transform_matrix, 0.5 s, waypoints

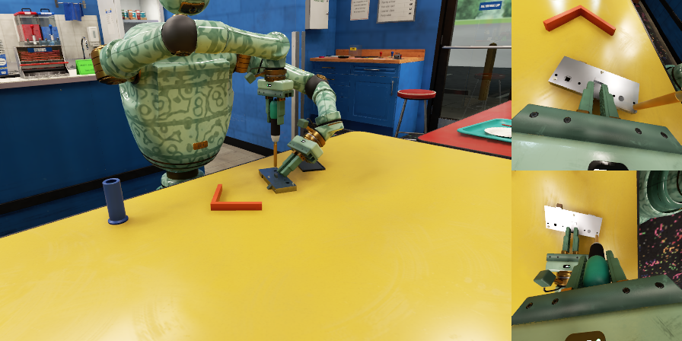R 420 119 175, 0 0 -100, -100 -1 0, 34. L 489 85 31, -20 -76 -61, -97 25 0, 12. Base. Camera 1215 -626 411, -72 60 -35, 65 76 -3
right matrix: 0.009 -1.000 -0.001 0.420 -1.000 -0.009 -0.001 0.119 0.001 0.001 -1.000 0.175; gripper: 0.034
left matrix: -0.155 -0.968 -0.196 0.489 -0.594 0.250 -0.765 0.085 0.790 -0.002 -0.614 0.031; gripper: 0.012
base: 0.000 0.000 0.000

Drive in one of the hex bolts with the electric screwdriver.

right matrix: 0.010 -1.000 0.009 0.422 -1.000 -0.010 -0.004 0.119 0.004 -0.009 -1.000 0.170; gripper: 0.025
left matrix: -0.154 -0.968 -0.197 0.490 -0.597 0.250 -0.762 0.085 0.787 0.000 -0.617 0.028
